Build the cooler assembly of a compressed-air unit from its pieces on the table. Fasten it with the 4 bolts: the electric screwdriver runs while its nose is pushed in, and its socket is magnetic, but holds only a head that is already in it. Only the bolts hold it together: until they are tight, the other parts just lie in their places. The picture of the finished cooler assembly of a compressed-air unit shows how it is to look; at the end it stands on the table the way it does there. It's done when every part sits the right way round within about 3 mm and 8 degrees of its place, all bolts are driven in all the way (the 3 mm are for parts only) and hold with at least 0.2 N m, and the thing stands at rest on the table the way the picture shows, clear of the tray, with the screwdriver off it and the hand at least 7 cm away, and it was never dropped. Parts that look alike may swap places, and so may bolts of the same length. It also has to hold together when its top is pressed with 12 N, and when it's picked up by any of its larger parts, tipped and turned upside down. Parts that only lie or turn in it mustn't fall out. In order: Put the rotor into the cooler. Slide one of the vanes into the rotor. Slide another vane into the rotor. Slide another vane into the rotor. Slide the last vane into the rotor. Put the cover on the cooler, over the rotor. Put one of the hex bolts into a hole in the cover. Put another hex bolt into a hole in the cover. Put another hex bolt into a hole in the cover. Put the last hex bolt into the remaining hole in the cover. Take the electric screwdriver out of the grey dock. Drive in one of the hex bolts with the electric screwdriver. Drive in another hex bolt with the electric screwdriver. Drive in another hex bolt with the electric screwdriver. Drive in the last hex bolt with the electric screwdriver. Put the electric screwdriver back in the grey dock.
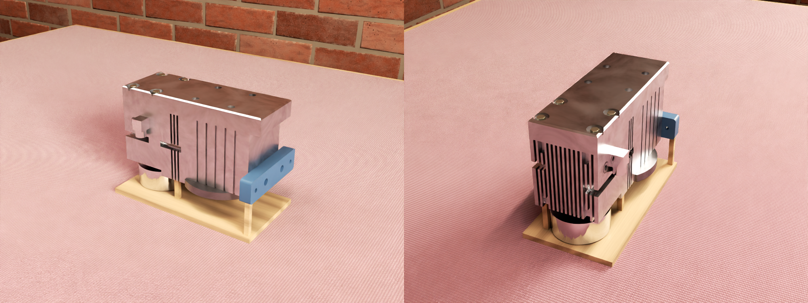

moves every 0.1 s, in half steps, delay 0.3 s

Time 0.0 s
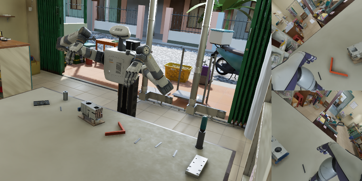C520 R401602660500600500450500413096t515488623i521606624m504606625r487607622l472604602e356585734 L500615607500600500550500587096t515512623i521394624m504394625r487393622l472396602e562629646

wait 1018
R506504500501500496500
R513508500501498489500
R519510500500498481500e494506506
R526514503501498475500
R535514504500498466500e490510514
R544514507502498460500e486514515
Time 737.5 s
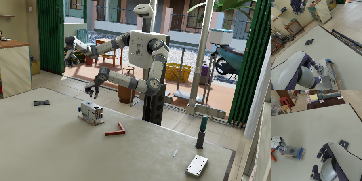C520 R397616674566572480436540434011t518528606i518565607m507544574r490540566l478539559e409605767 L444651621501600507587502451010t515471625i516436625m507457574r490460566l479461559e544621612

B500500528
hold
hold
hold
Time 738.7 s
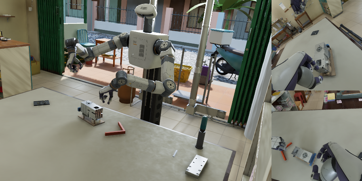C520 R409616652568573490447539425011t518528606i518565607m507544574r490540566l478539559e405605750 L463651607500600508594503465010t515471625i516436625m507457574r490460566l479461559e561621614

hold
hold
hold
hold
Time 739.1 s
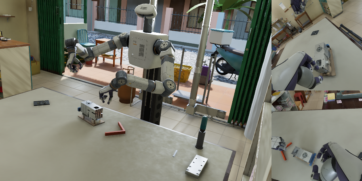C520 R409616652568573490447540425011t518528606i518565607m507544574r490540566l478539559e405605750 L463651608500600508594503465010t515471625i516436625m507457574r490460566l479461559e561621614

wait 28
Lt500502500i499497501
Lt500512502i499485502
Lt500527501i499471501
Lt500534499i500466498
Lt500529496i501475496
hold
Lt500507498
hold
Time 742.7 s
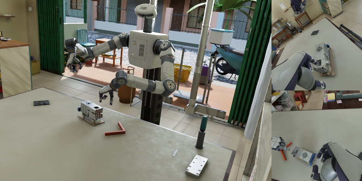C520 R409616652568573490447540425011t518528606i518565607m507544574r490540566l478539559e405605750 L463651608500600508594503465057t515501626i514402626m506457574r490460566l479461559e561621614

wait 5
Rt500499502i499502503
Rt500493510i497511512
Rt502481517i497526517
Rt501468515i498533512
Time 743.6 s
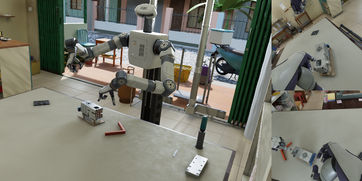C520 R409616652568573490447540425011t518528606i518565607m507544574r490540566l478539559e405605750 L463651608500600508594503465070t515512623i515398625m506457574r490460566l479461559e561621614

Rt498470507i500526504
Rt497481500i501513499
Rt497491498
hold
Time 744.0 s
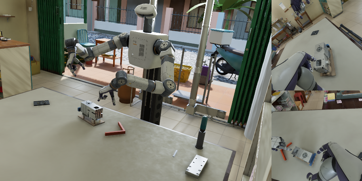C520 R409616652568573490447540425061t518497625i514602625m507544574r490540566l478539559e405605750 L463651608500600508594503465070t515512623i515398625m506457574r490460566l479461559e561621614

hold
hold
hold
hold
hold
